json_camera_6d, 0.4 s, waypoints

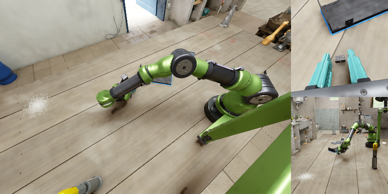R -83 -56 617, 36 -29 89, 89 39 -23, 33. Camera 531, 0 -52 -85
{"arm": {"position": [-0.083, -0.056, 0.617], "rotation": [0.275, -0.876, -0.396, 0.892, 0.386, -0.234], "gripper": 0.033}}

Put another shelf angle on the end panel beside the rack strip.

{"arm": {"position": [-0.084, -0.057, 0.611], "rotation": [0.403, -0.915, 0.033, 0.893, 0.385, -0.233], "gripper": 0.033}}
